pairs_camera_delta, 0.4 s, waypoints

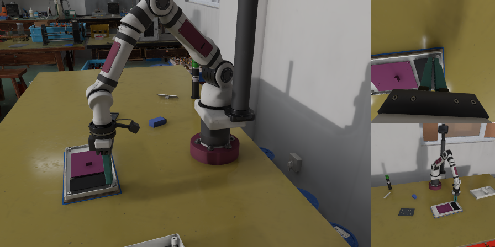R -217 156 892, 0 91 41, 12 40 -91, 5. Camera 1303, 0 -91 -41

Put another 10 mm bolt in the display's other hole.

position x=+2 y=+2 z=+1 rotation rx=+0.2 ry=+42.8 rz=+19.4 grip=-5
